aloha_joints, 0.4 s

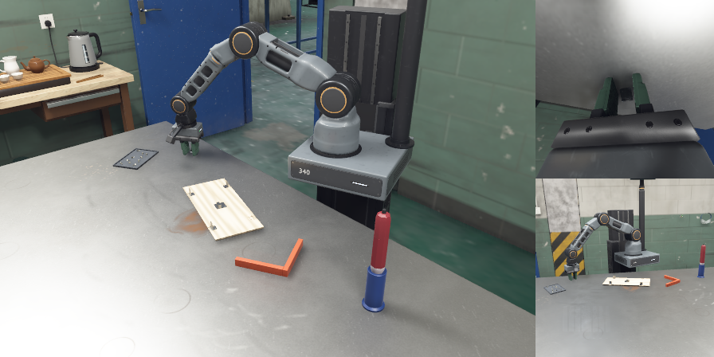R joints 84 57 80 -8 42 88, 95 -538 774, -9 -2 -100, 24 -97 0, 26. Torso joints 480. Base. Camera 1324 462 1477, -77 -43 -47, -48 88 -2
[1.474, 1.000, 1.392, -0.134, 0.741, 1.531, 0.28, 0.480, 0.000, 0.000, 0.000]

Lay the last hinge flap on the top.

[1.472, 1.004, 1.387, -0.143, 0.745, 1.538, 0.23, 0.480, 0.000, 0.000, 0.000]
